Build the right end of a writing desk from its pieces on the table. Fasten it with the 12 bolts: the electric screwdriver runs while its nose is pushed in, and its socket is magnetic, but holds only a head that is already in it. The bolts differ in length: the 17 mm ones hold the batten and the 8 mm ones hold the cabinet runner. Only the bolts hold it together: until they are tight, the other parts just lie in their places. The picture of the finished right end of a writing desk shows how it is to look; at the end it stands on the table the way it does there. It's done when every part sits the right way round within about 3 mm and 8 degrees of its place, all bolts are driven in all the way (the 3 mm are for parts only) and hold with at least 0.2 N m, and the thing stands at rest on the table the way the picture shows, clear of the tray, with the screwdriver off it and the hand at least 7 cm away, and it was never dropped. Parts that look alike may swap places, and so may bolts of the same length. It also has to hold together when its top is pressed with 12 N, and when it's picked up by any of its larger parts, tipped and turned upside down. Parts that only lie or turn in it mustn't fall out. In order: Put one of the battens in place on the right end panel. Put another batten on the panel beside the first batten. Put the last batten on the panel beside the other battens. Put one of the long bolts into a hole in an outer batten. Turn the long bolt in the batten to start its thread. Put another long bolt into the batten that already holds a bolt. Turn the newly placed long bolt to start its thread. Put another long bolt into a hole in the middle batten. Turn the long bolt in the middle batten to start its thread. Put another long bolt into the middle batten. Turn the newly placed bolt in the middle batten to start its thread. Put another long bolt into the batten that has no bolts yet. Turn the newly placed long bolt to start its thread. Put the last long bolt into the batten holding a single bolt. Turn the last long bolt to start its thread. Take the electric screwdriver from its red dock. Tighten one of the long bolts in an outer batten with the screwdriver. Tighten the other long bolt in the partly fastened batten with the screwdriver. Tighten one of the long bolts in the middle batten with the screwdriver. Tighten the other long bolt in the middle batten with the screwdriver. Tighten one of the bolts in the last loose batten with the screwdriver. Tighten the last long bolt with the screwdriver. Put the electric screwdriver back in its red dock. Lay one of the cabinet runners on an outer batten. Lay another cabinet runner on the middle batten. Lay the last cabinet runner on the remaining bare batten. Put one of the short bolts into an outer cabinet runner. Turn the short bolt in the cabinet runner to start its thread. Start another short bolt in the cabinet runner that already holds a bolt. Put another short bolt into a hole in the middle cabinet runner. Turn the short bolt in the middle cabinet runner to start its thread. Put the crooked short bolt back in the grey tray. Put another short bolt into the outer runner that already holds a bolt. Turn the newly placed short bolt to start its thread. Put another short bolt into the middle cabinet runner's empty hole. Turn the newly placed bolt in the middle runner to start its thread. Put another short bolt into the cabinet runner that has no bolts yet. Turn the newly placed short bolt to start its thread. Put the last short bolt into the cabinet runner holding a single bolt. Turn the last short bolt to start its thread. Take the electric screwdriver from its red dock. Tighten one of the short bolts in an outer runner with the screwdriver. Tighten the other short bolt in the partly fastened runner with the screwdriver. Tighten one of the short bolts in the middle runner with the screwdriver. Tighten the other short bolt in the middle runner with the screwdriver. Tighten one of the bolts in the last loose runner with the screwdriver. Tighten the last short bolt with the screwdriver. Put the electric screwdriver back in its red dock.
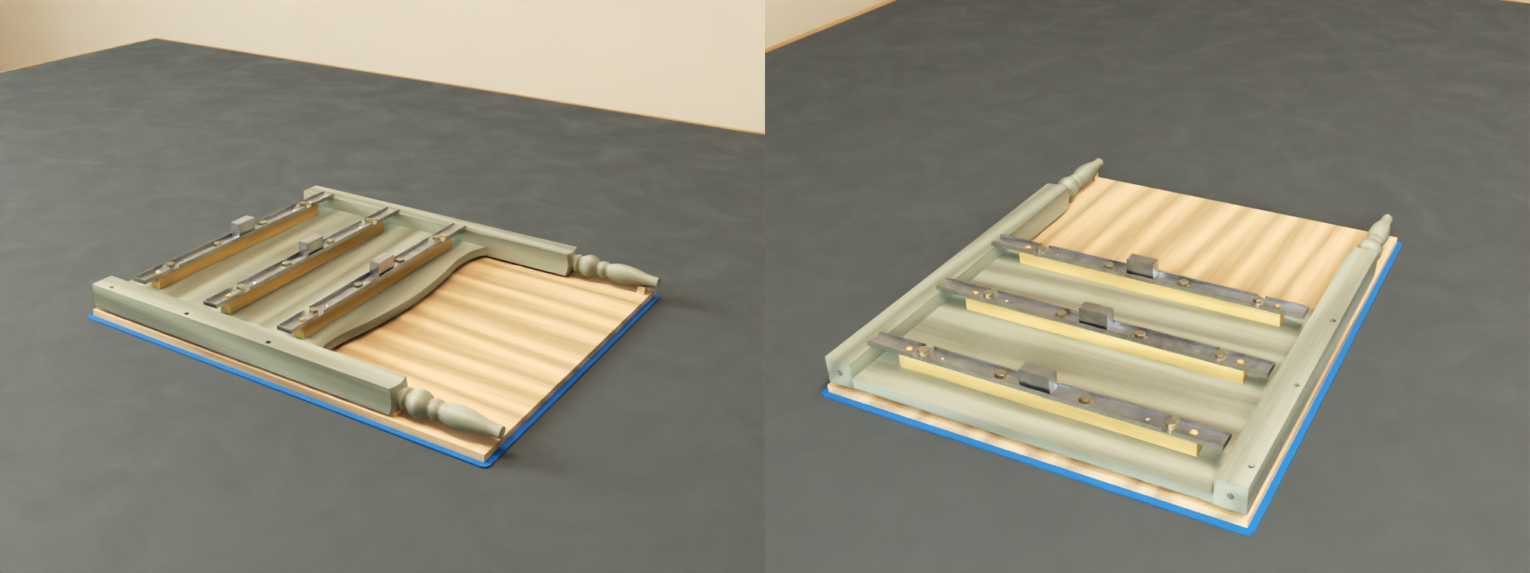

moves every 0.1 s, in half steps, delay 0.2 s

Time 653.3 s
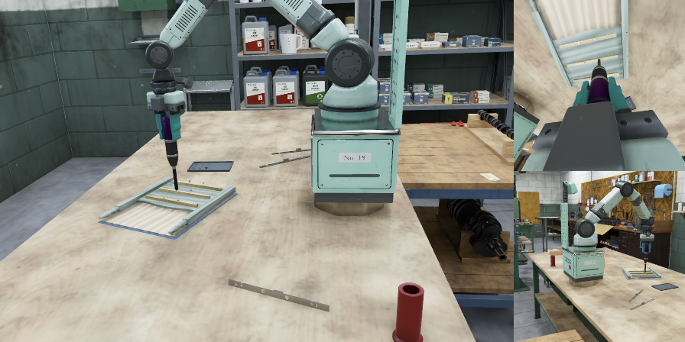C519 R436583570501600500411501546034e496470575

hold
R500510500
hold
hold
hold
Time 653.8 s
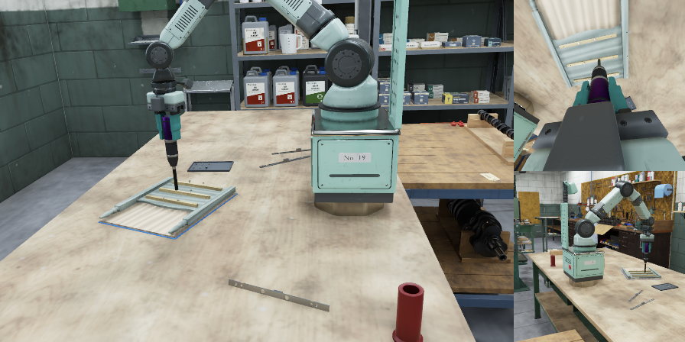C519 R436584570501600500411501546034e496471575

hold
hold
hold
hold
R501510502
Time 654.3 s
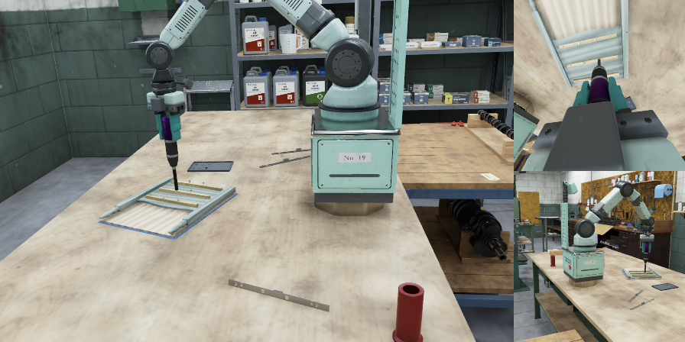C519 R436584570501600500411501546034e496471575

hold
hold
hold
hold
hold
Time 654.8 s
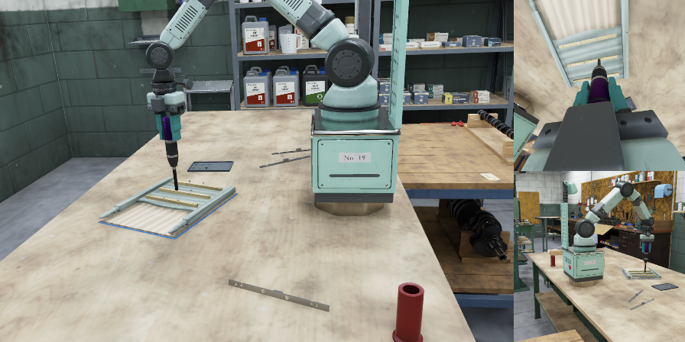C519 R436584570501600500411501546034e496471576

hold
hold
R500510500
hold
hold
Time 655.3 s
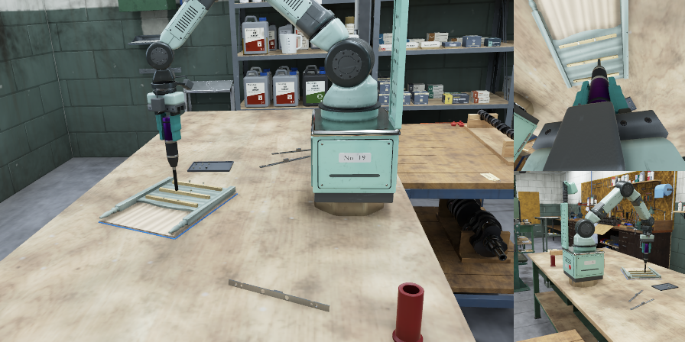C519 R436584570501600500411501546034e496471576

hold
R500508500
hold
hold
R500510500
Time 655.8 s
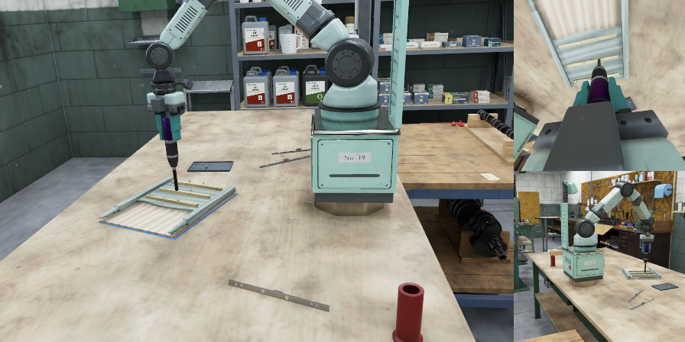C519 R436584570501600500411501546034e496471575

hold
hold
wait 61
R501508502
R501498502
R503486501
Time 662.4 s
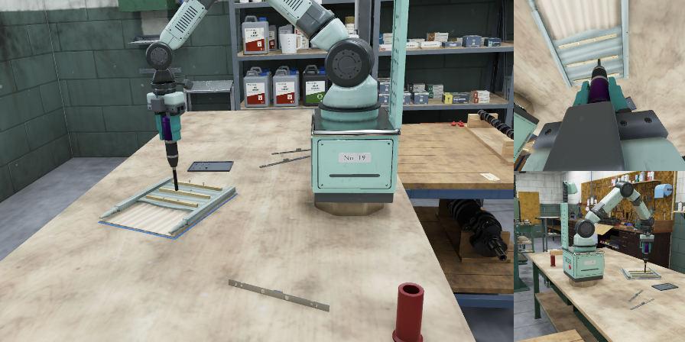C519 R436584570501600500411501546034e496471575

R507472496
R514458493
R528464484
R540482481
R535496481
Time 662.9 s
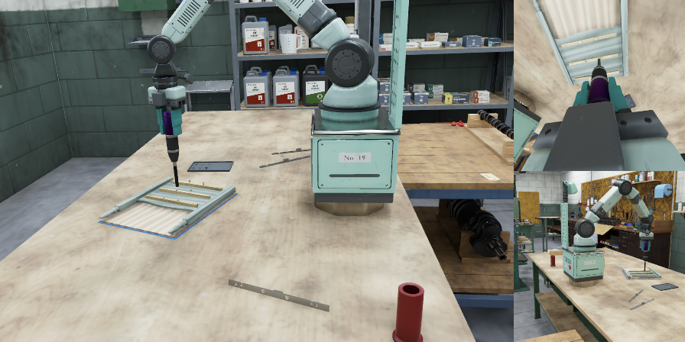C519 R438578569500600500411500546034e501465574

R528502484
R521504488
R514506491
R508506494
R505508497
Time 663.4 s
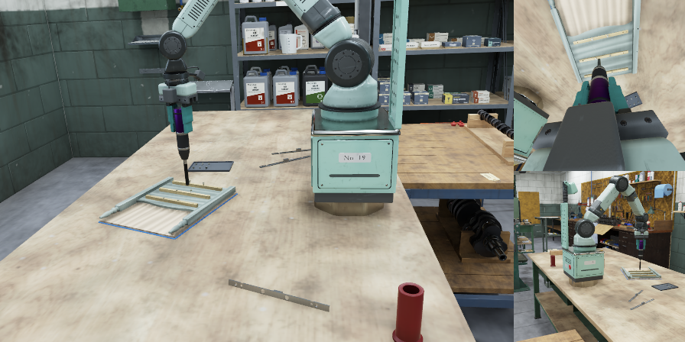C519 R446578565500600500411500546034e504462572

R504508498
R502506499
hold
hold
hold
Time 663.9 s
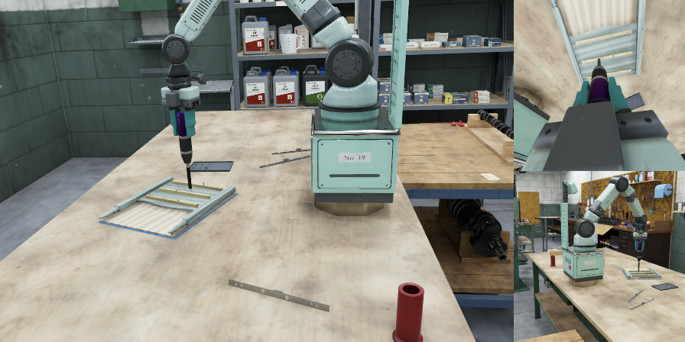C519 R447580564500600500411500546034e504463572

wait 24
R502500499
R502502499
R502504499
hold
R500502500
R500498500
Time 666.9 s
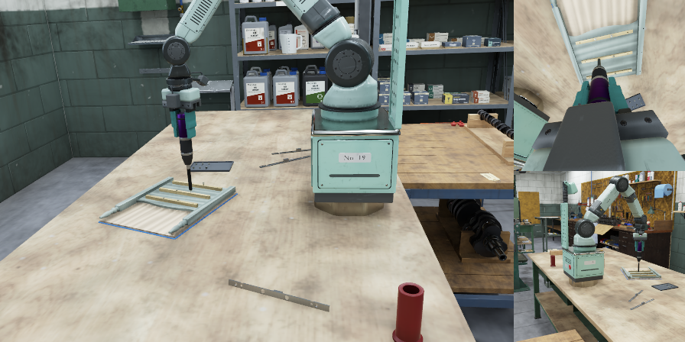C519 R447581564500600500411500546034e503463572

hold
hold
hold
hold
hold
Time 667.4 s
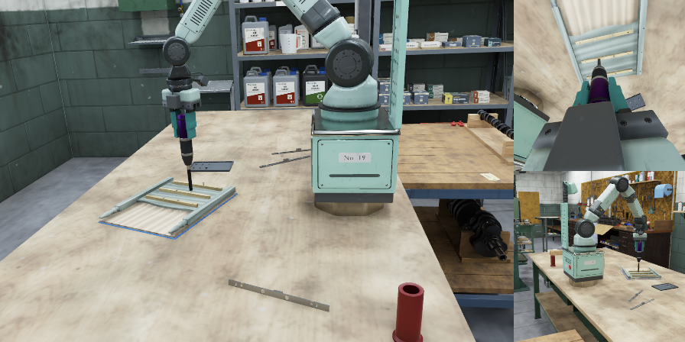C519 R447581564500600500411500546034e503463572

hold
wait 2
R500502500
R500506500
R500510500
R500512500
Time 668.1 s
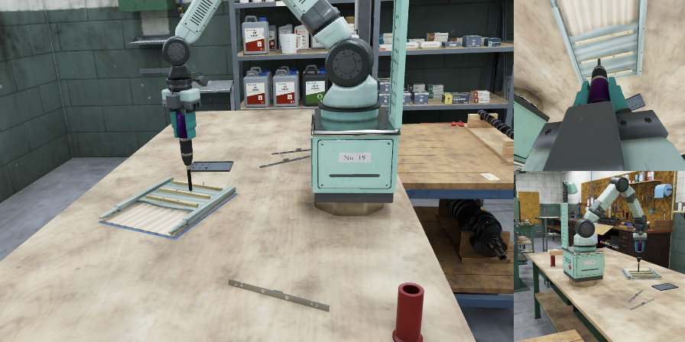C519 R447581564500600500411500546034e503463572

hold
hold
hold
hold
R502508499
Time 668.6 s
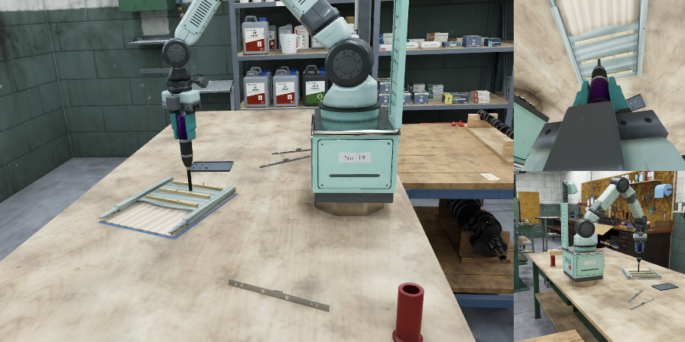C519 R447582564500600500411500546034e502464572

hold
R501508502
R501508502
hold
R502508499
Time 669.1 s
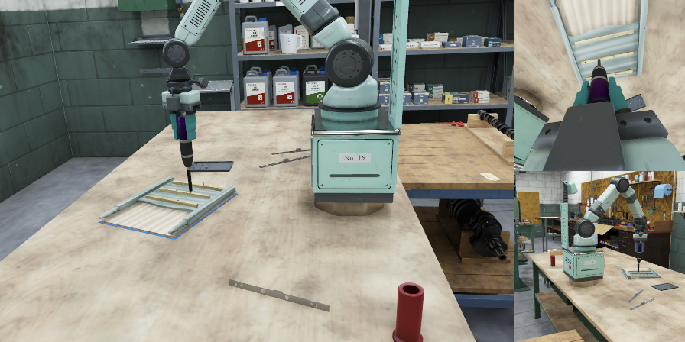C519 R447583564500600500411500546034e502464572

hold
R500508500
hold
R502510499
hold
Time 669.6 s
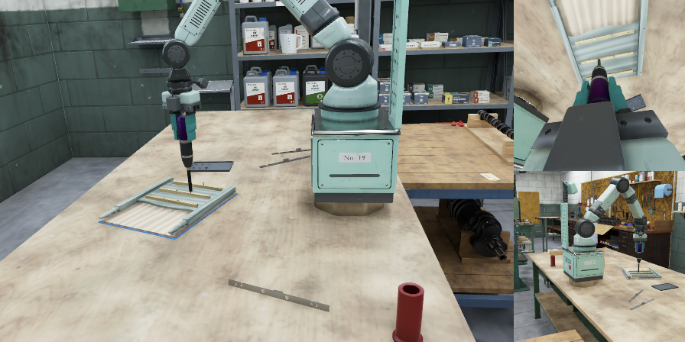C519 R447583564501600500411500546034e502464572

hold
hold
hold
hold
hold
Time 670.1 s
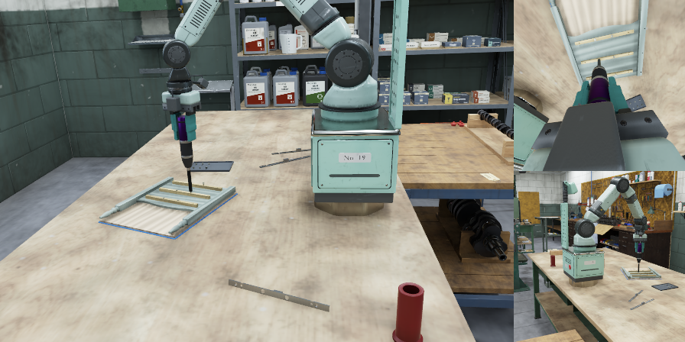C519 R447583564500600500411500546034e502464572

hold
hold
R500510500
hold
hold
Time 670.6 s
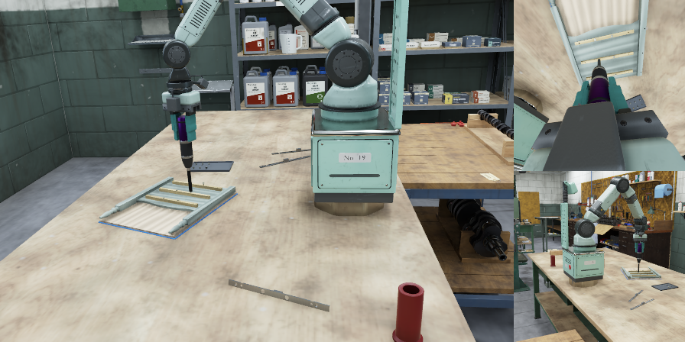C519 R447583564500600500411500546034e502464572

hold
hold
hold
hold
hold
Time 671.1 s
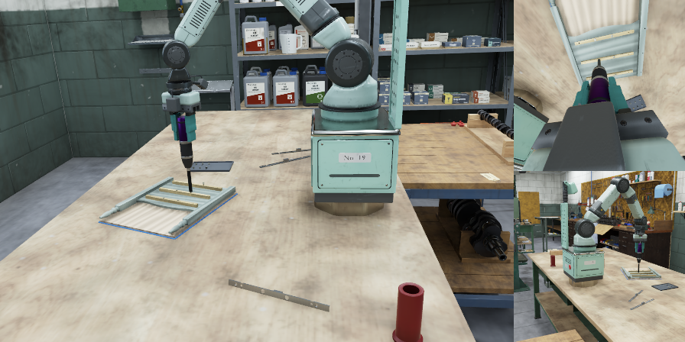C519 R447583564501600500411500546034e502464572

hold
hold
R502510499
hold
hold
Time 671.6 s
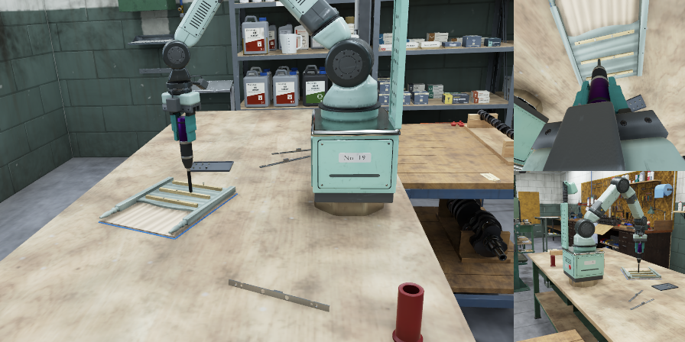C519 R447583564500600500411500546034e502464572

hold
hold
hold
hold
hold
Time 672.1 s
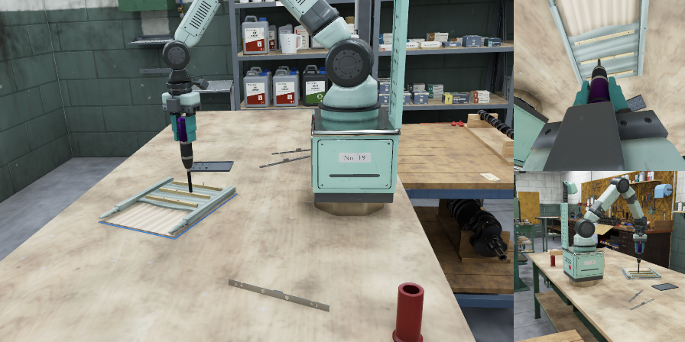C519 R447584564500600500411500546034e502465572

hold
hold
R501510502
hold
hold
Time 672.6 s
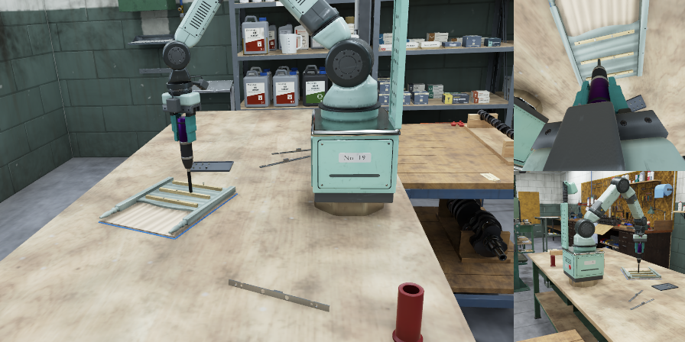C519 R447584564500600500411500546034e501465572

R502508499
hold
hold
R500510500
hold
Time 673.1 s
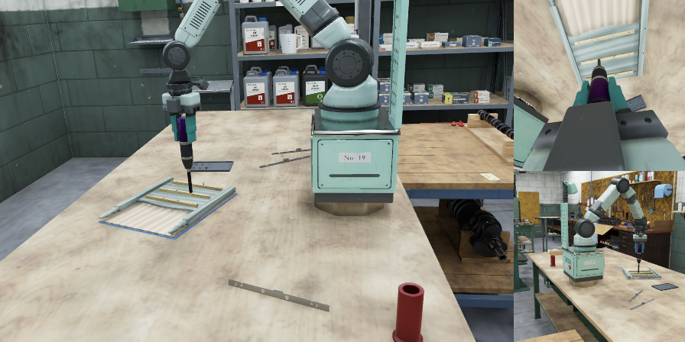C519 R447584564500600500411500546034e501465572

hold
R502508499
hold
hold
hold
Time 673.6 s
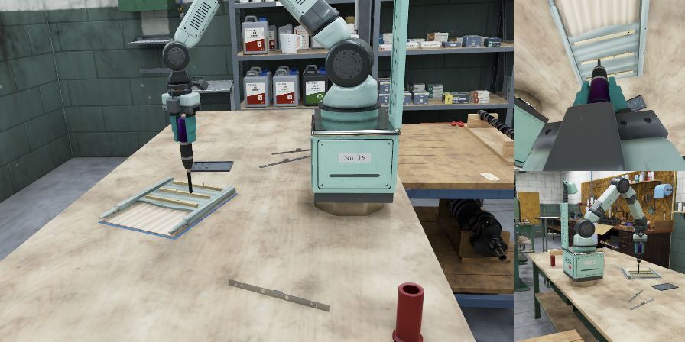C519 R447584564500600500411500546034e501465572

R501510502
hold
hold
R502508499
hold
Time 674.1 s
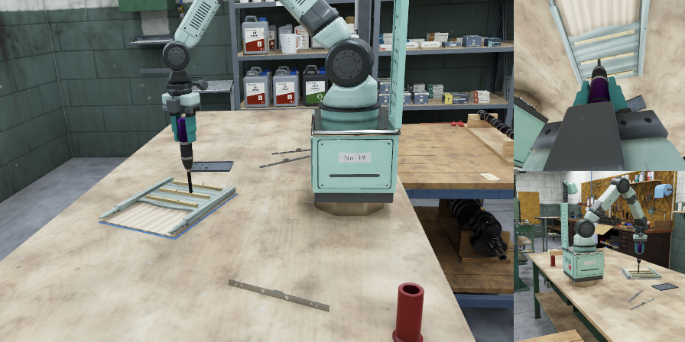C519 R447584564501600500411501546034e501465572

hold
hold
R500510500
hold
hold
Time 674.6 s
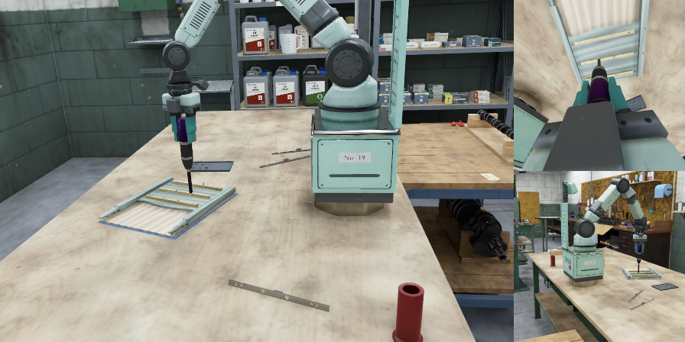C519 R447584564501600500411500546034e501465572

hold
hold
hold
hold
hold
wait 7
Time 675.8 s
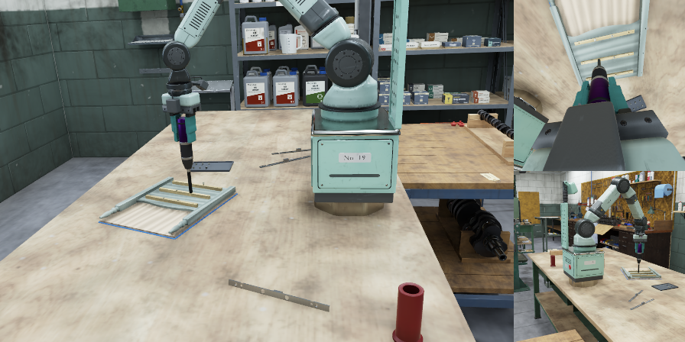C519 R447584564501600500411501546034e501465572

hold
hold
hold
hold
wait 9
R503502501
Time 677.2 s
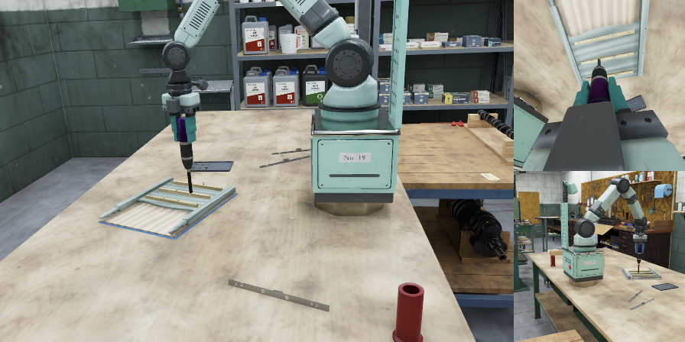C519 R447584564501600500411501546034e501465572

R503490501
R506474508
R511460519
R518462533
R525480546
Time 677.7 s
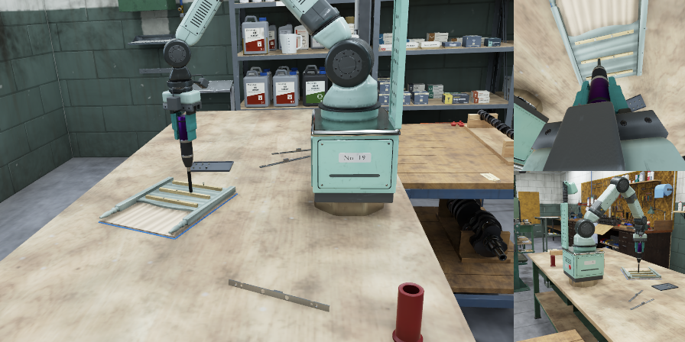C519 R448579566500600500411500546034e505462573

R525494546
R518500538
R513506527
R511508522
R506508513
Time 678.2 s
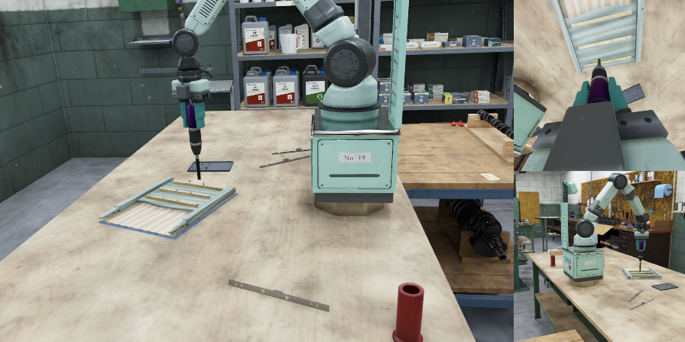C519 R453577576500600500411500546034e510460577

R504506507
R502506504
R501506502
hold
hold
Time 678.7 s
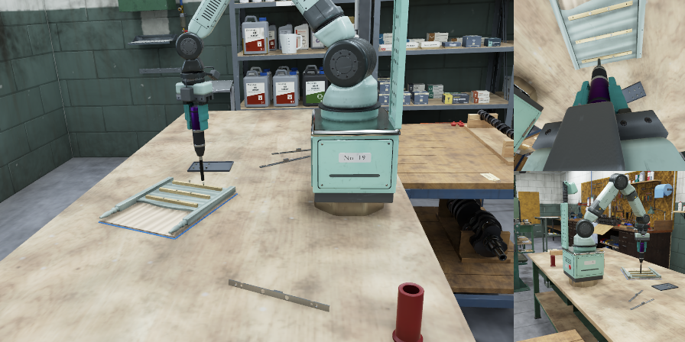C519 R455580579500600500411500546034e509460578

hold
hold
R500498500
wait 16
R500500500
R500502500
R502502499
R502502499
R500502500
